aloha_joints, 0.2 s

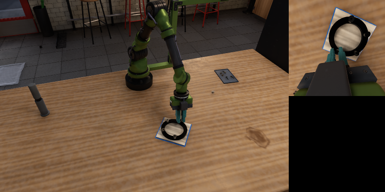R joints -22 26 -5 118 -14 29 22, 397 109 38, 22 -2 -97, -9 -100 0, 15. Camera 1023 -227 782, -74 19 -65, 26 96 -2
[-0.391, 0.451, -0.092, 2.055, -0.241, 0.501, 0.382, 0.16]

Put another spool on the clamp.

[-0.391, 0.455, -0.093, 2.055, -0.241, 0.497, 0.384, 0.10]
